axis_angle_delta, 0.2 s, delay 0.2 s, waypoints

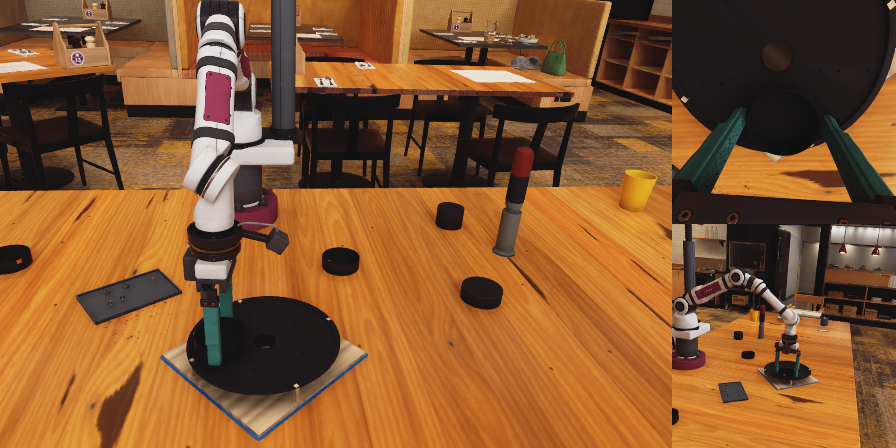R 499 -9 49, 0 -1 -100, 99 -11 0, 80. Camera 1101 59 519, -89 13 -44, 13 99 4

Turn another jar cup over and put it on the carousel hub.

position: -0.9 3.2 3.4; rotation: 0.71 0.43 0.57 5.3
